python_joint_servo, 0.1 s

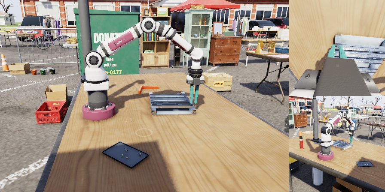R joints 7 53 73 -17 63 75, 498 -63 61, 0 0 -100, -99 15 0, 12. Camera 49 -1078 455, 17 93 -32, 98 -18 0
arm.servo_j([0.126, 0.925, 1.279, -0.298, 1.092, 1.302])
arm.gripper.move(0.012)

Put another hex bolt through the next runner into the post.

arm.servo_j([0.155, 0.859, 1.348, -0.313, 1.095, 1.279])
arm.gripper.move(0.015)
